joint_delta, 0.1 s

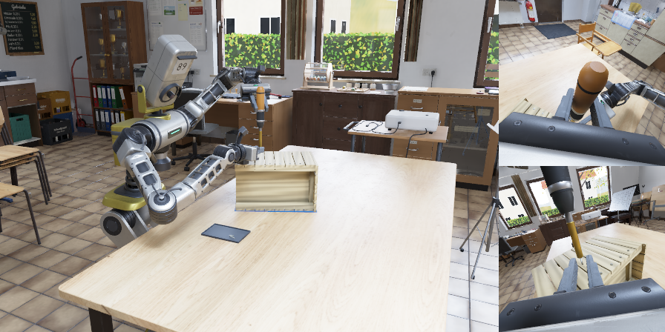R joints 52 37 -53 120 -109 30 -3, 434 49 253, 33 94 -11, 94 -33 -1, 17. L joints 143 49 -114 111 -47 37 -6, 443 54 411, 43 -74 -51, -87 -50 0, 30. Torso joints 321. Base. Camera 846 -1460 662, -27 92 -29, 96 28 0

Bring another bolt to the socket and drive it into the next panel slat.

R495516504510513495491524 L501501503497503504498471 B500500500
